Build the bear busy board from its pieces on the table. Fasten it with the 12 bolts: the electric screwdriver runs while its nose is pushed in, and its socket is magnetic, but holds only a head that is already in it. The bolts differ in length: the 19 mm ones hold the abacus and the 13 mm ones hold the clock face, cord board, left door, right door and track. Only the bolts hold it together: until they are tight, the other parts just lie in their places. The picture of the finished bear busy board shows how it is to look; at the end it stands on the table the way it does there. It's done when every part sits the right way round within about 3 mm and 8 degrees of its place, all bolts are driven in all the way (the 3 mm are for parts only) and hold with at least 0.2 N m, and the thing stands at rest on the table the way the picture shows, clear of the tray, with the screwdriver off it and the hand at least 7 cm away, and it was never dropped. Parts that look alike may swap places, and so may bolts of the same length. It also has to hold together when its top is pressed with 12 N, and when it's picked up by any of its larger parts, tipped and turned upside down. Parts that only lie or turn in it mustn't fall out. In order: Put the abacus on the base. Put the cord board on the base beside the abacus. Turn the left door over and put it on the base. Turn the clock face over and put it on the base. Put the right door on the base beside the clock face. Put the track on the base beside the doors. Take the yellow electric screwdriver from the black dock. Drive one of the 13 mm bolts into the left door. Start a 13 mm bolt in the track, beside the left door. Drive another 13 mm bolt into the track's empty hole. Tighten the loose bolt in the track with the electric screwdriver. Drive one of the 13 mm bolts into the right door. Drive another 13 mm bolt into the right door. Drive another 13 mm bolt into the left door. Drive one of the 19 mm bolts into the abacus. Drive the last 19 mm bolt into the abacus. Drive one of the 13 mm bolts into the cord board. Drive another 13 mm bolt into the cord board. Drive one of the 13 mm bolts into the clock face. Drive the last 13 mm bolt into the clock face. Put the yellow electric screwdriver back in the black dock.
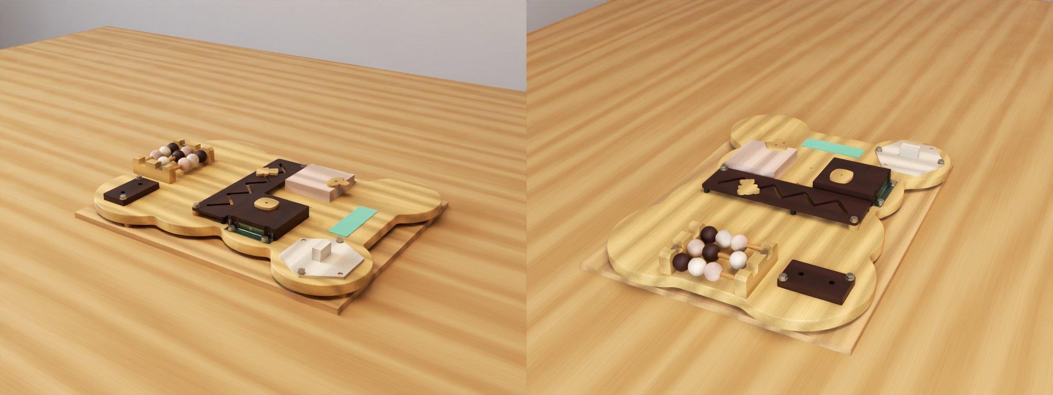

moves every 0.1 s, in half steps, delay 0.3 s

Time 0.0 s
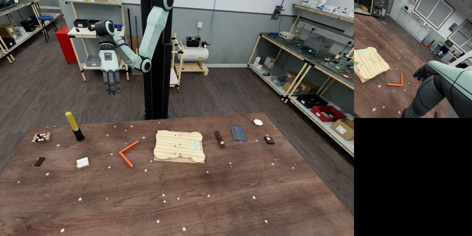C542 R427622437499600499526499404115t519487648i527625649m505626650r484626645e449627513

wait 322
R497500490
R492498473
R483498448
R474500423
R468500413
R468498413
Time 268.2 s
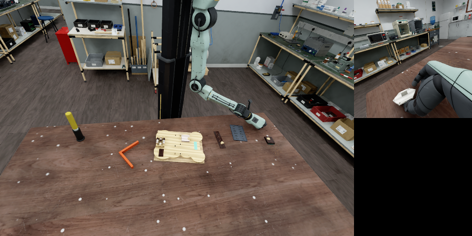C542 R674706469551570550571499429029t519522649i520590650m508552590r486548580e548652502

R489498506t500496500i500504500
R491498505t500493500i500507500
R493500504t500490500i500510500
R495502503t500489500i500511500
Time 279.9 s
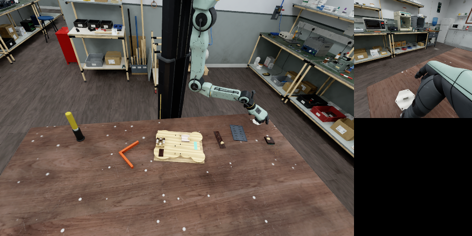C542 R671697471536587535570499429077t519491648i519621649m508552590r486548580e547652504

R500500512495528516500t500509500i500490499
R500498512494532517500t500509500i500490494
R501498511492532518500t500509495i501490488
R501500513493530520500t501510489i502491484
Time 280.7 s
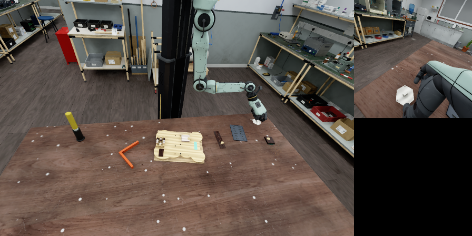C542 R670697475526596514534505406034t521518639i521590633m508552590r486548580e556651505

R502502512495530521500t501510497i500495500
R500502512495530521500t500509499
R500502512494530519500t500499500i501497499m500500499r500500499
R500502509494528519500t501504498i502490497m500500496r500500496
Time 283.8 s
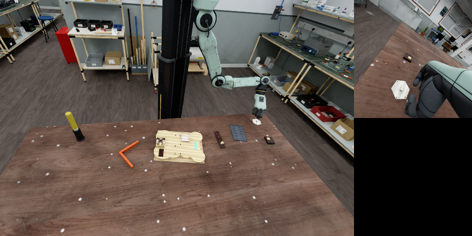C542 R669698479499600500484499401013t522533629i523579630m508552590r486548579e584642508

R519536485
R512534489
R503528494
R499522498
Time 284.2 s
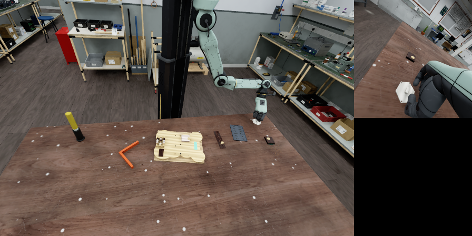C542 R673705476499600500483499401013t522533629i523579630m508552590r486548579e589640507

R500514500
R500506500
hold
hold
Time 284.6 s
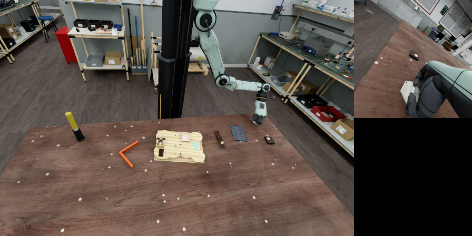C542 R674710475499600500483499401013t522533629i523579630m508552590r486548579e590639507

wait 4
R500502500
hold
hold
R500502500
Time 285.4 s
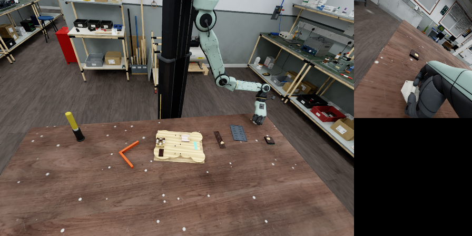C542 R674710475499600500483499401013t522533629i523579630m508552590r486548579e590639507

hold
hold
hold
Ri500501501
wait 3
R500500500
R500498500
Rt500504500i500497500
Rt500505500i500495500
Ri500495500
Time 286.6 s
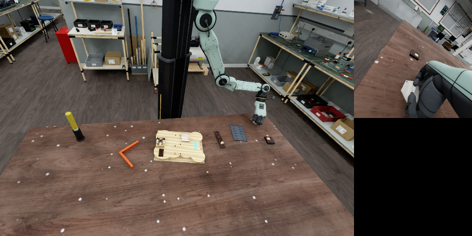C542 R674710476499600500483499401014t522533629i523580631m508552590r486548579e590639507

Ri501495500
Ri501495500
Rt501501500i501495500
Rt501498500i500499499
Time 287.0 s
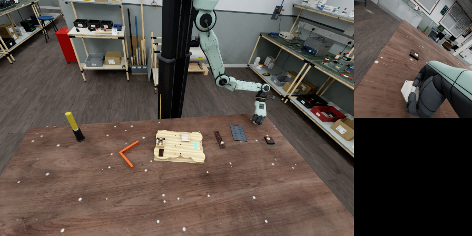C542 R674710476499600500483499401006t522538629i524574631m508552590r486548579e590639507

Rt500501499i500498498m500500498r500500499
Rt500503498i500497498m500499496r500500496
Rt500504498
Rt501505499i501496499m500500496r500500496
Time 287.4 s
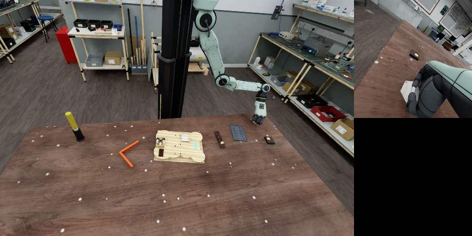C542 R674710475499600500483500401006t522537629i524572630m508552589r486548579e590639507

Ri501495499m500500496r500500497
Rm500500496r500500497
Rt500504498m500500496r500501497
Rm500500496r500501497
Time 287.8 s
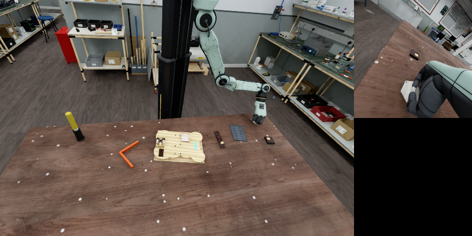C542 R674710475499600500483499401004t522538628i524571631m508552584r486548574e590639507

Rm500500496r500501497
Rm500501497r500501497
Rm500501498
Rm500502498r500501498
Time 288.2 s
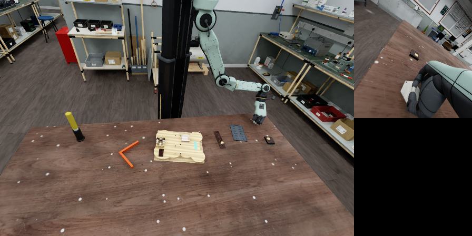C542 R674710475499600500483499401004t522538628i524571631m508552579r486549570e590639507

R500498500i501495498r500502499
R500488500
R500474500
R496456497
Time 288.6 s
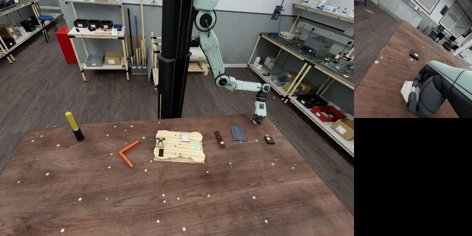C542 R674710475499600500483499401005t522538628i524571631m508554576r486551568e590639507

R494440494
R472448479
R445468462500498500500
R424486448
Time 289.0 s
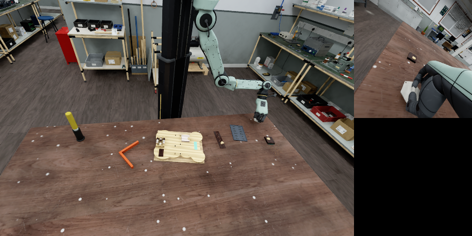C542 R673700475500600500483500401005t522538628i525570631m508554576r486552568e588640507

R414494440498498501500
R411502437499496503500
R411504437
R412502436500498500500
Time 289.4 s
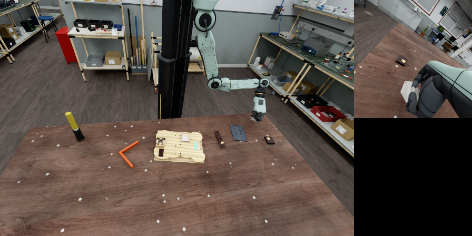C542 R658695464500600499485499401005t522538628i525570631m508554576r486552568e573646504

R413498434498496501500
R413496434t501504499
R412498436498498501500
R412498439
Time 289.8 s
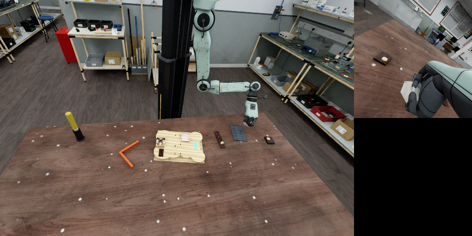C542 R638696450499600500488500401005t522538628i525570631m508554576r486552568e556651503

R414498443498498501500
R414498443498496501500
R413500441
R414500440497498499500
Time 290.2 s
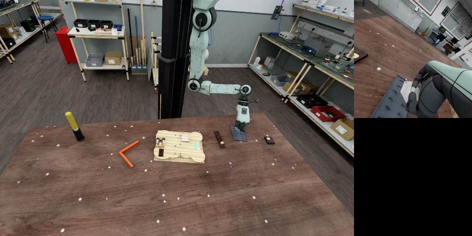C542 R618695437499600500490500400005t522538628i525570631m508554576r486552568e542652506

R414500440497498499500
R415502442498498501500
R417502441498498501500
R416500439496498502500
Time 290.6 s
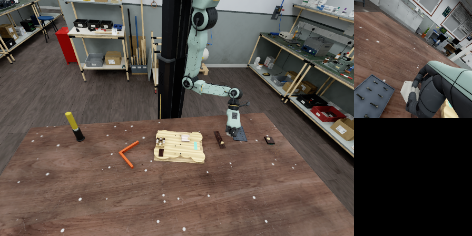C542 R599695424500600500493500400005t522538628i525570631m508554576r486552568e535652512

R416498439496498502500
R415500437498496501500
R416502434
R413502434498498501500
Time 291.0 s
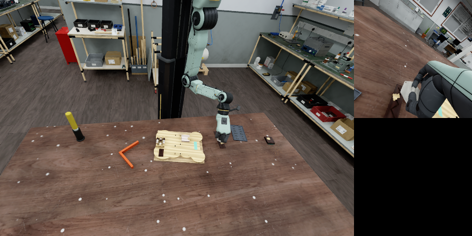C542 R580694411499600500495500400005t522538628i525570631m508554576r486552568e536652515

R412502436
R414500440498498501500
R418502442
R437512452499498503500
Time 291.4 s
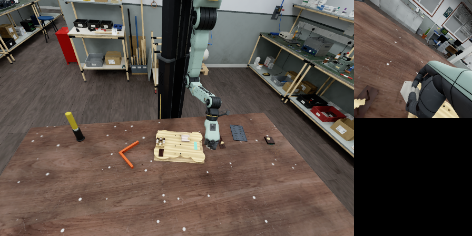C542 R561695397500600500497500400005t522538628i525570631m508554576r486552568e540652509

R463524470
R483532486
R496534497
R501524502
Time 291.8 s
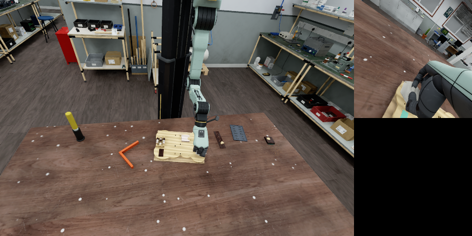C542 R547698387499600500499500400005t522538628i525570631m508554576r486552568e540652502

Ri500496497
hold
hold
hold
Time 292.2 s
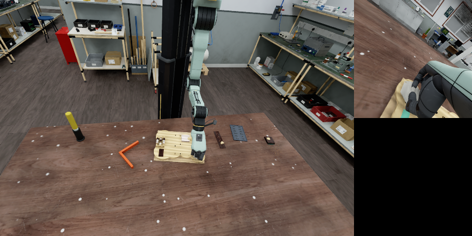C542 R546703386499600500499500400005t522538628i525570631m508554576r486552568e540652502

R500500500
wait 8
Ri501496498
R502504499497502499500t501503499
R504510498495504498500i501497499m500500501r500499500
R503510501i500497499r500499501
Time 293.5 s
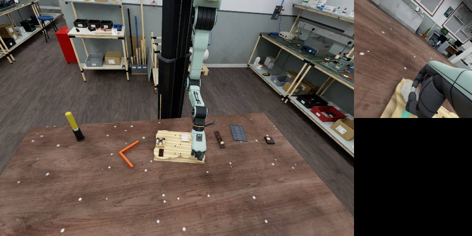C542 R546703386499600500499500400005t522538628i524570630m508554576r486552568e540652502

R500506500t500502500m500499502r500499502
Rm500499502
R497500499m500499502r500499502
R497500499i500498499m500500502
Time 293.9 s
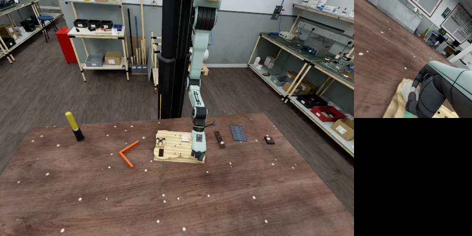C542 R547704386499600498497497400005t523538628i524571631m508554577r486551568e540652503

R499500498
R501500497r500500501
R501500497m500500501
R504500498
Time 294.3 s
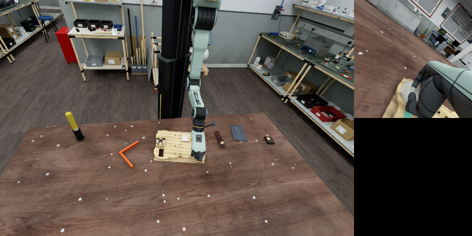C542 R546705386499600497497497400005t522537629i524570631m508553579r486550570e540652503

R504500500
R504502503m500500501
R500502504t501503499
hold
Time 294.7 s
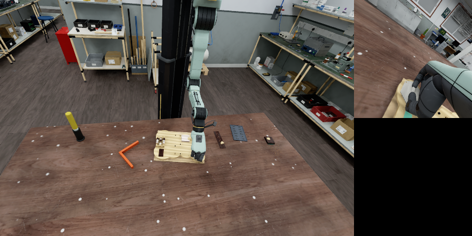C542 R547705385499600497497497400005t522537629i524571631m508553580r486550571e540652503

Rr500500501
R496500502
R496500500
R498500496
